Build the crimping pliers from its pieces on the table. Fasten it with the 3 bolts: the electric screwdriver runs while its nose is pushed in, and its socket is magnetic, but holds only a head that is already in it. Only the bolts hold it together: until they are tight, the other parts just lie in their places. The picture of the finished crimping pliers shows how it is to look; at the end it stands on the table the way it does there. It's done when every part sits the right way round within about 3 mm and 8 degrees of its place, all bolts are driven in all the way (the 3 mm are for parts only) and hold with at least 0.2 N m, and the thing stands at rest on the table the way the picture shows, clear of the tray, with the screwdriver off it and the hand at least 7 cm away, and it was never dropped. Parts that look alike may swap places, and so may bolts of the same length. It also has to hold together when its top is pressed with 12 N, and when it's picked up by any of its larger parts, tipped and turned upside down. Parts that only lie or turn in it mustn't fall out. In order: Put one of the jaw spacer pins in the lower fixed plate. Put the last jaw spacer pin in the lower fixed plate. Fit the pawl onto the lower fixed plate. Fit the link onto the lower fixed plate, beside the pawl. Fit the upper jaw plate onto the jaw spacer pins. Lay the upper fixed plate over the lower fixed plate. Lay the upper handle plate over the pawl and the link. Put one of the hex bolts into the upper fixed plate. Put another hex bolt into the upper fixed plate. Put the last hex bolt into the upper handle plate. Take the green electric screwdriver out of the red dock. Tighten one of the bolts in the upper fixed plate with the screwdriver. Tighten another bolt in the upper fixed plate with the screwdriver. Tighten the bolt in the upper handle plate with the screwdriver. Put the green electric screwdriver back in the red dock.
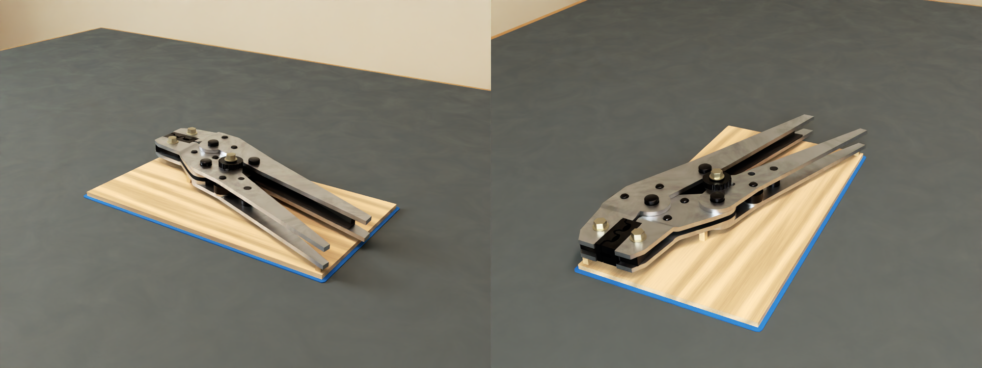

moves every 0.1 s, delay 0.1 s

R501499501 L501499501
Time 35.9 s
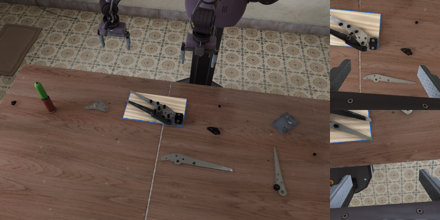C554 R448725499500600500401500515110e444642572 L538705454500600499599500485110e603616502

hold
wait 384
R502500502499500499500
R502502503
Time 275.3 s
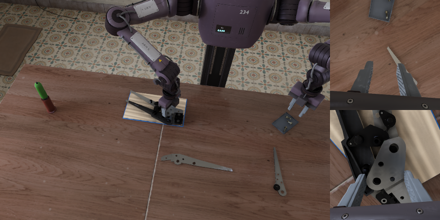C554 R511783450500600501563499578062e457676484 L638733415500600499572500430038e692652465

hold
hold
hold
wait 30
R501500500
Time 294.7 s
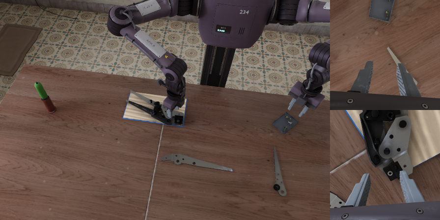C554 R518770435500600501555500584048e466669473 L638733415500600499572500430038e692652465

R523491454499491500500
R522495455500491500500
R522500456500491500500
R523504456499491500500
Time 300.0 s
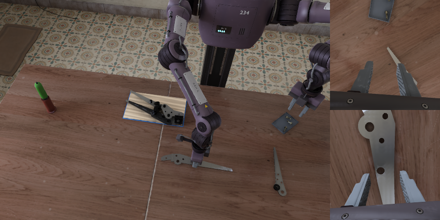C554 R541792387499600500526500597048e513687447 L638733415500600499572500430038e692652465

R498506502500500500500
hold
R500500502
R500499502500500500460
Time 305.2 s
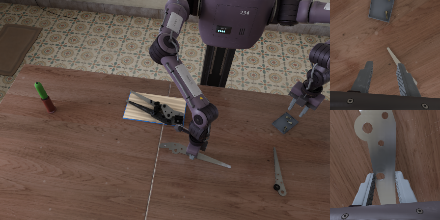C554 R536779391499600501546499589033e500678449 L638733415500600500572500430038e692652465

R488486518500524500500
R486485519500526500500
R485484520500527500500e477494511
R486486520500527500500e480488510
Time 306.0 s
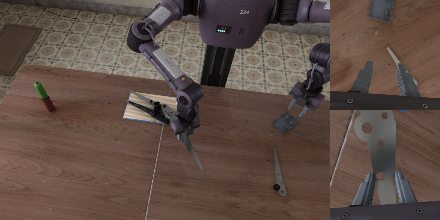C554 R525768407500600500596500527033e479671460 L638733415500600500572500430038e692652465

R486493519500527500500e485495512
R485497520501528500500e487493512
R486496520500528500500
R486497520500527500500
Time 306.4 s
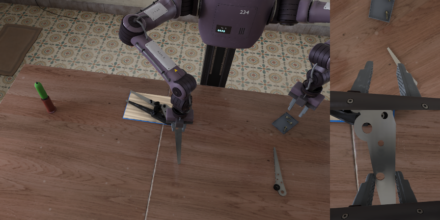C554 R518766416500600500598500479033e471669467 L638733415500600500572500430038e692652465

R486499520501527500500
R485500519501528500500
R484500518500528500500
R485500519500527500500e487502516
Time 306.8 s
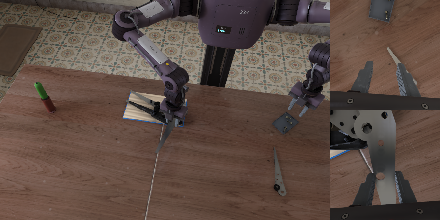C554 R512766423500600500583501444033e464672474 L638733415500600499572500430038e692652465

R486500519500527500500
R486501519500528500500
R486502519500528500500
R486504519501527500500
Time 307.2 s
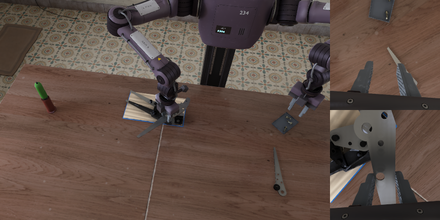C554 R506767431500600500551500414033e458674483 L638733415500600499572500430038e692652465

R486505520501527500500
R486505520500527500500e490503519
R486506520500527500500
R486507519500527500500
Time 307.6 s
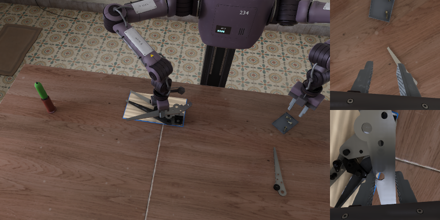C554 R500770440500600501511501401033e453676492 L638733415500600499572500430038e692652465

R487508518500526500500
R488509517500524500500
R490510515500521500500
R492510513500518500500
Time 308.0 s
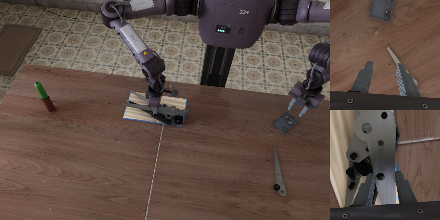C554 R494775447500600501472501404033e450678500 L638733415500600499572500430038e692652465

R494510511500514500500
R495510509500511500500
R496509507500508500500
R498507505500505500500
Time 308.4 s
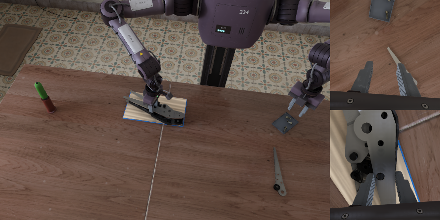C554 R491780452500600501452501412033e450680504 L638733415500600499572500430038e692652465

R499505503
R500503501
R500502501
hold
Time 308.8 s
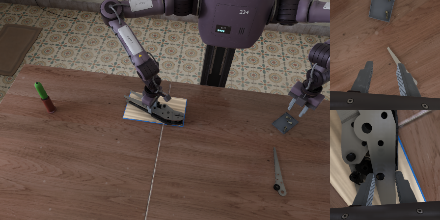C554 R490783452500600501450501413033e450681504 L638733415500600499572500430038e692652464

hold
hold
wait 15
R501498501499501500500
hold
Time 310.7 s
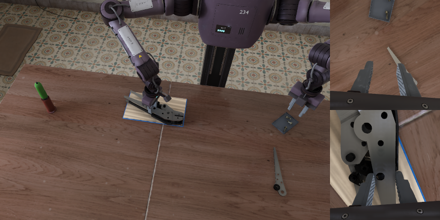C554 R490783452500600500450500414033e450681504 L638733415500600499572500430038e692652465

hold
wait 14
R500499500
hold
hold
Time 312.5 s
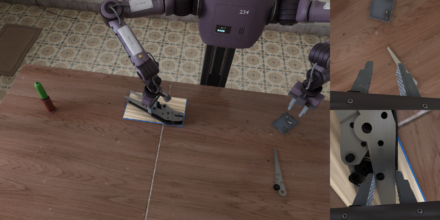C554 R490783452500600500450500414033e450681504 L638733415500600499572500430038e692652464

R501500500
R501500500499501499500
R501501500
R501501500
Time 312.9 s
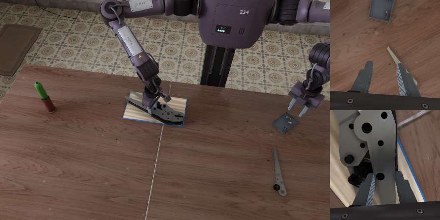C554 R491784452500600500449500414033e450681504 L638733415500600499572500430038e692652464

R501501500
R501501500
R501501501
hold
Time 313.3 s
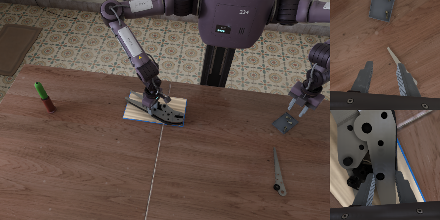C554 R491785451500600500449500414033e450681503 L638733415500600499572500430038e692652464

R500500501
R500500501
R500501500
R500502500
R500498501
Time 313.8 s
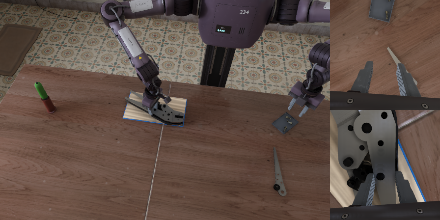C554 R491786452501600500449500414033e450682503 L638733415500600499572500430038e692652464

hold
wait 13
R500498500
R499498500
R499499501
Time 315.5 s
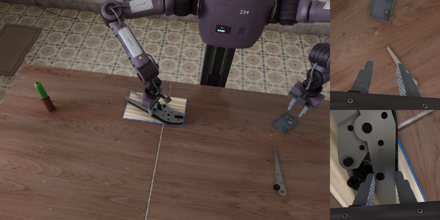C554 R491785452501600500449500414033e450681503 L638733415500600499572500430038e692652465

hold
R499500501
R499501501
R499502501
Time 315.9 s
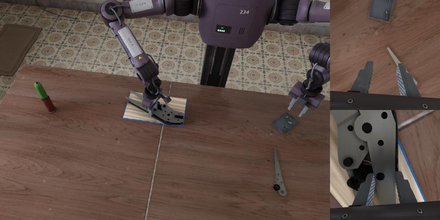C554 R491785452501600500449500414033e450682504 L638733415500600499572500430038e692652464

R499503501
R499502500
R499502500
R499502500
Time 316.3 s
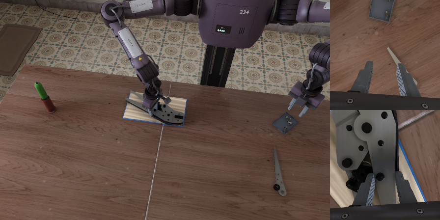C554 R491786452501600500449500414033e450682503 L638733415500600499572500430038e692652464

R499503500
R499504500
R499499500
hold
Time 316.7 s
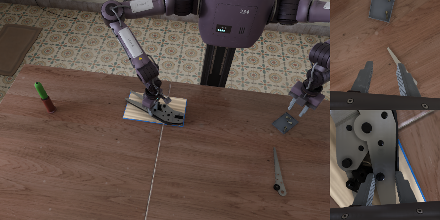C554 R491786452500600499449500414033e450682503 L638733415500600499572500430038e692652464

hold
hold
hold
hold
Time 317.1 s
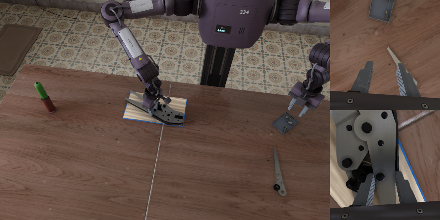C554 R491786452501600500449500414033e450682503 L638733415500600499572500430038e692652464

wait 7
R499500500500500500514
R499500500500500500505
R499499500
hold
hold
hold
hold
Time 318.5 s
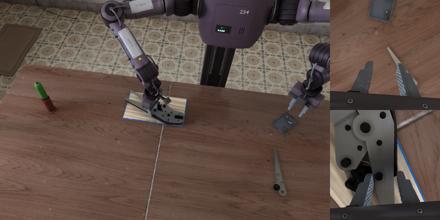C554 R491786451501600500449500414038e450682503 L638733415500600500572500430038e692652464

R500497501
R500495501
R501490501
R502485501
R501481502
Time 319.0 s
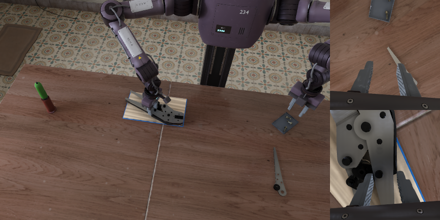C554 R491783451501600500449500414038e450681504 L638733415500600499572500430038e692652464

R500479501
R500482501
R501487501
R501492501
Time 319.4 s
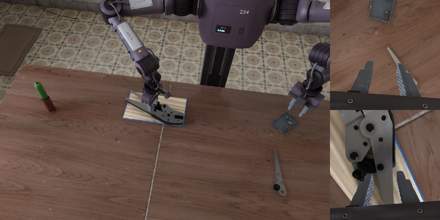C554 R491775451501600500449500414038e449679507 L638733415500600499572500430038e692652464

hold
hold
hold
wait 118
R500499500 L500500501500501500505
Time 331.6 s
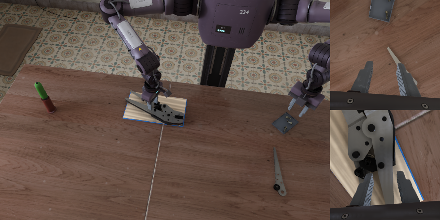C554 R491774451501600500449500414038e449679507 L638733415500600499572500430038e692652464

R500494499 L500502498500504500500
R500486497 L500505494500509500500
R500477493 L500509490500516500500
R501468490 L499513486500523500500
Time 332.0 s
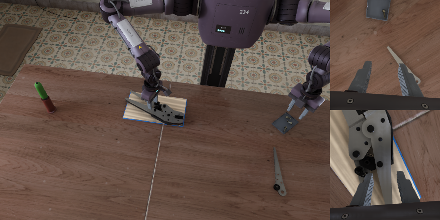C554 R491768450501600500449500414038e449678506 L638736412500600500561500421043e690652462

R503459487e503485488 L499516483500530500500
R504454485e505475485 L498518480499534500500e486497485
R504454484e507467485 L497519479499534501500
R502452486e509462487 L497518481500534500500
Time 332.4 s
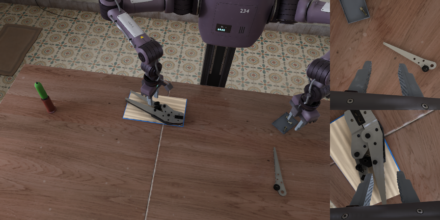C554 R492750443501600500449500414038e450669502 L637744404500600500516500401043e685651456

R503456487e510462488 L497515479499535500500e484503482
R504466488e512468488 L498518479499535500500e486512482
R504475491 L497519479499535500500e486517483
R503483494e507486492 L497519478499536500500
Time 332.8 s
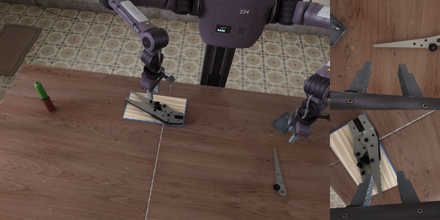C554 R493734437500600500449500414038e454656499 L635752394500600500463500407043e678655448

R501492498 L497518479500536500500e484514483
L498518480500536500500e485520484
L499520481500535500500
L498519480499535501500e482515486
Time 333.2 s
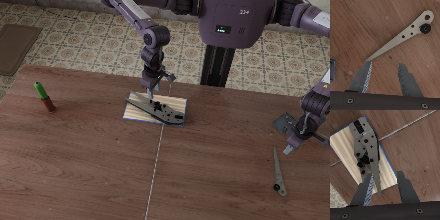C554 R493732436500600500449500414038e455654499 L634761384500600501420501440043e671661442

L497520480499536501500e482519486
L497520480499536500500e479521486
L497521482499532500500
L498522485499527500500e479521489
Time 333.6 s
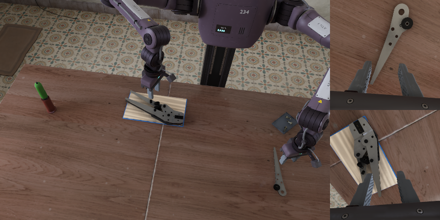C554 R493732436500600500449500414038e455654499 L633771375500600501401500489043e663669436

Re503497496 L499521489499520500500
L499521495500512500500
L500516499500506500500
R501498501500500501500 L499509500
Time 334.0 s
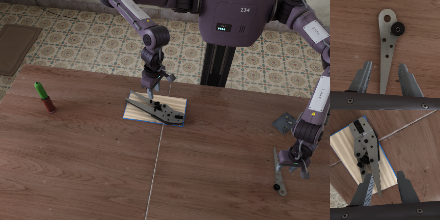C554 R493732436501600500449500414038e454653498 L632779371500600501401500510043e657675434

hold
R501499501500500500500 L501500502
hold
hold
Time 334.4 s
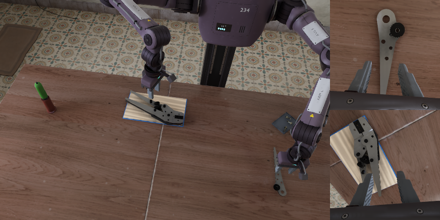C554 R494732436500600500449500414038e454653498 L632781371500600500401500510043e657676434

L500499501
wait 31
L500503502
L500508502
L500515502
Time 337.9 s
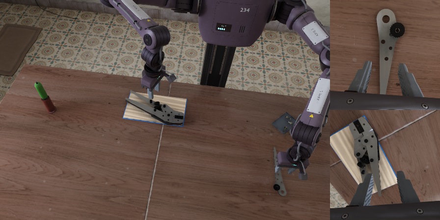C554 R494732436500600500449500414038e454653498 L632783371500600500401500510043e656677433

L500520501500499500500
L500521501
L499519501
L500514501
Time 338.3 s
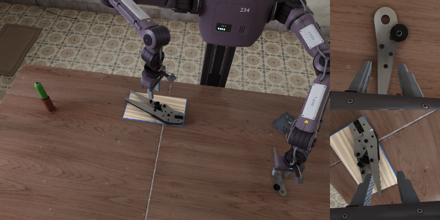C554 R493732436500600500449500414038e454653498 L632792371500600501400500509043e652683433

L499508500
L500503500
L500501501499500500460
L501501501499499500460
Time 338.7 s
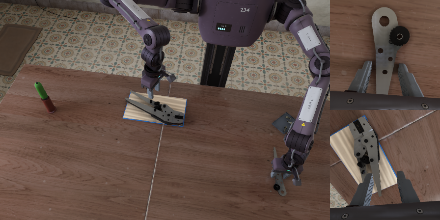C554 R493732436500600500449500414038e454653498 L631794371500600500400500510043e651685433

L501501501500499500460
hold
hold
hold
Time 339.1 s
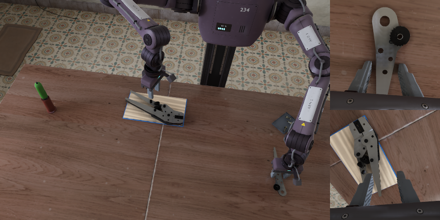C554 R493732436500600500449500414038e455653498 L631794371500600500400500509041e651685433

hold
L501501502500500500466
hold
L501500502
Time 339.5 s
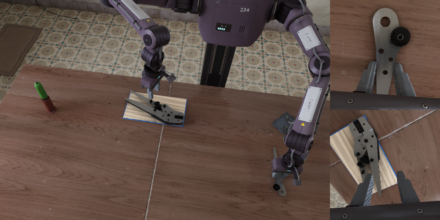C554 R493732436500600500449500414038e455653498 L631794371501600500400501509028e651685433

L501499502
L500494502
L500488502
L500481501
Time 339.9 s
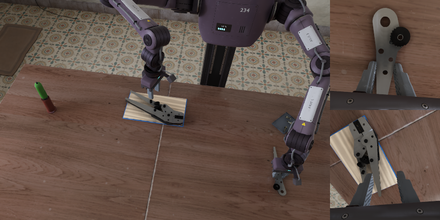C554 R494732436500600500449500414038e454653498 L631792371500600500400500509028e652684433

L501478502
L501480502
L501486501
L500492500
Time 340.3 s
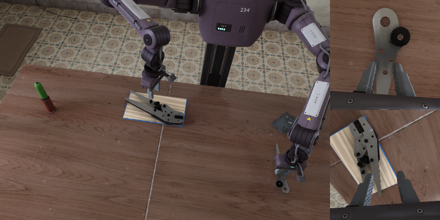C554 R494732436500600500449500414038e454653498 L631784371500600500400500509028e655679433

L500496501
hold
hold
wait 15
B499497500
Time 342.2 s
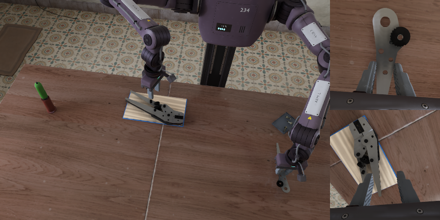C554 R494732436500600500449500414038e454653498 L631784371500600500400500509028e655678433

B498490500
L499498502 B495479500
B492467499
B490458499
